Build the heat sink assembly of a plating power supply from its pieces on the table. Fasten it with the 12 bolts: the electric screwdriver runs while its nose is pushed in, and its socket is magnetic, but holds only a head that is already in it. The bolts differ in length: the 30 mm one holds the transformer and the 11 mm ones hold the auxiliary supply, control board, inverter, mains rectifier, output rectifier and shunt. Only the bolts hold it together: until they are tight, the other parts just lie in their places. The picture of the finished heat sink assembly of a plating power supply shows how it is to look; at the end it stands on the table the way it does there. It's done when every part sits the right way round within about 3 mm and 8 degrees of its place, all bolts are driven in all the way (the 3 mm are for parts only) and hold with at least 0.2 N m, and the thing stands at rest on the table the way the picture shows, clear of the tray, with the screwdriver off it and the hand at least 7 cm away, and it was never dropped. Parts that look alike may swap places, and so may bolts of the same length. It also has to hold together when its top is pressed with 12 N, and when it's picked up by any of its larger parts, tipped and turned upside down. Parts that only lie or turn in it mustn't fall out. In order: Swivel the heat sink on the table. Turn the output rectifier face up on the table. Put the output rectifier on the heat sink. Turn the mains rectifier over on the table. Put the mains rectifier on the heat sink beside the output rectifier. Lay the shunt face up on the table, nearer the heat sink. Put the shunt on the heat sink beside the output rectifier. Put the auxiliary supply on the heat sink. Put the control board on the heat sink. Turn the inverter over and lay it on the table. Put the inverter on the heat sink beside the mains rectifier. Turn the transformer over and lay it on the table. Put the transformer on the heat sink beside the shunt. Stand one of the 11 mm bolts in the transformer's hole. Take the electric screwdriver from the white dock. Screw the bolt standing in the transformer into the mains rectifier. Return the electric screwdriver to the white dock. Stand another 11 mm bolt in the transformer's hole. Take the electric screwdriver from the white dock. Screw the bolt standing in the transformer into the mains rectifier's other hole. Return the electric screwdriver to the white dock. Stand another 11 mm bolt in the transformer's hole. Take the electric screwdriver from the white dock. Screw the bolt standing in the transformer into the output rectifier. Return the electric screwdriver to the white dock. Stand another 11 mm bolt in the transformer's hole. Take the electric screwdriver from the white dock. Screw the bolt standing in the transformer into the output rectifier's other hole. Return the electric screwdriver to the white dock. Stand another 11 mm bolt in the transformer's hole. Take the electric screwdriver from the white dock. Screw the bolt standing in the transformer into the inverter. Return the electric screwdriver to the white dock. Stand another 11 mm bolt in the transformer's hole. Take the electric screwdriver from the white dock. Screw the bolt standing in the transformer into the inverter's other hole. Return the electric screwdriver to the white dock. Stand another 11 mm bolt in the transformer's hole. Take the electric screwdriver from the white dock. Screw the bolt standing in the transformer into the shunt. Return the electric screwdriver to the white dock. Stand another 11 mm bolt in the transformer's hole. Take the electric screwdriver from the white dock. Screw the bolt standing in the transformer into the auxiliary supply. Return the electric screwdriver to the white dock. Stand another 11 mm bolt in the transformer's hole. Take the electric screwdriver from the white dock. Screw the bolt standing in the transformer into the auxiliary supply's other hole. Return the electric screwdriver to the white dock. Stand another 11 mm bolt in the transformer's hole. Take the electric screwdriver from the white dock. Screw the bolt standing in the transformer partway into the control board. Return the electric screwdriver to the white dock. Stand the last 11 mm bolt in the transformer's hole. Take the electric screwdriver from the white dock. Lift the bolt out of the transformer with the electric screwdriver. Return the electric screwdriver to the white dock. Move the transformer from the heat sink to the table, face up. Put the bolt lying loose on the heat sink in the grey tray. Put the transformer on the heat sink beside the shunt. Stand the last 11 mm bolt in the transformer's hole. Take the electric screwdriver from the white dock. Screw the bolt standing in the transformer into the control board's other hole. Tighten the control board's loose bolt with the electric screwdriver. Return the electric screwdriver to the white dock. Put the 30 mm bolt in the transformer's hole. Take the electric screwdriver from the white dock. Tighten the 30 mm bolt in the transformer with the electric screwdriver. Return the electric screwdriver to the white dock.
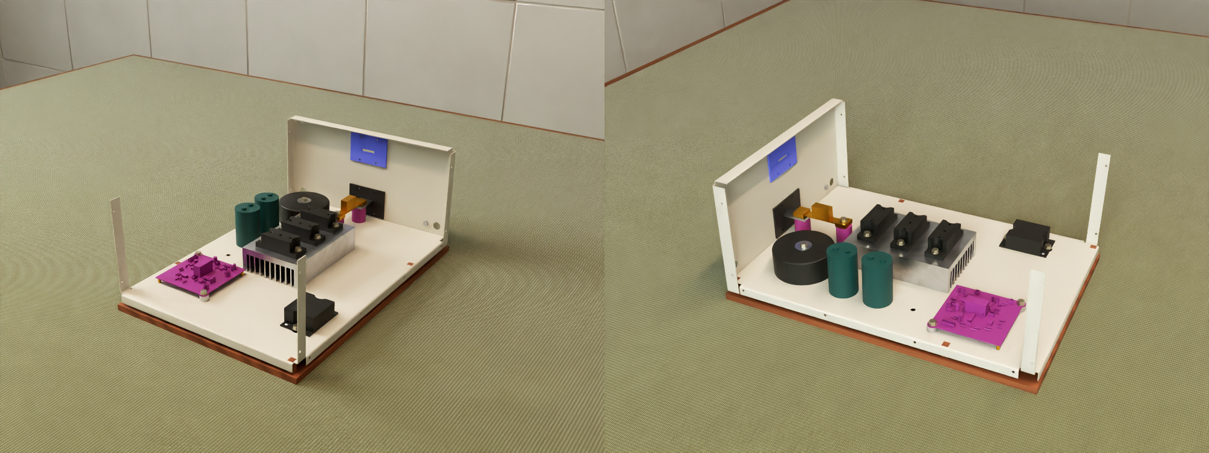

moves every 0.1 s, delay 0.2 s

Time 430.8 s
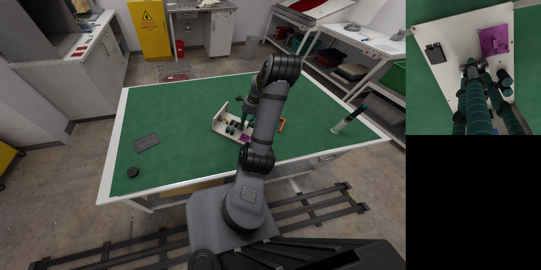C553 R568662395500600500496500400035e558551350

hold
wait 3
R499501500
R500502499
hold
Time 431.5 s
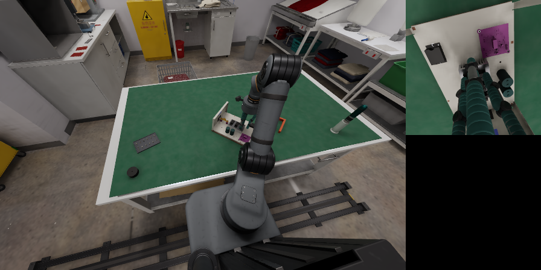C553 R568663395500600500496500400035e558552350

R501501499
R501501500
R501502501
R501502502
